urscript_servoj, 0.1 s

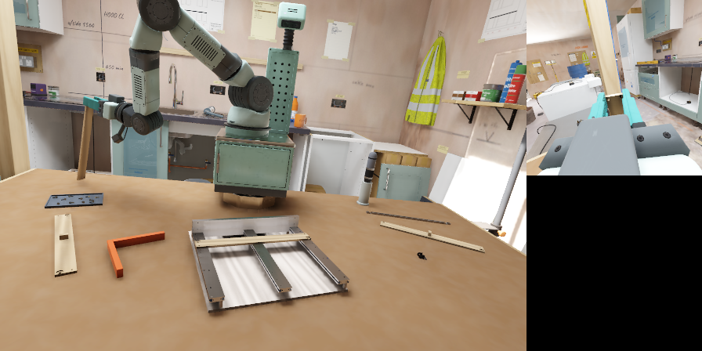R joints 52 54 -25 133 45 -88 17, -1 -547 1057, -38 -91 15, -92 38 0, 30. Camera 1062 -43 1160, -96 8 -27, 5 99 11
servoj([0.9121, 0.9345, -0.4342, 2.3253, 0.7895, -1.5297, 0.2932])
rq_move(174)

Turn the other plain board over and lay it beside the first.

servoj([0.9130, 0.9692, -0.4263, 2.3116, 0.8112, -1.5530, 0.3060])
rq_move(181)
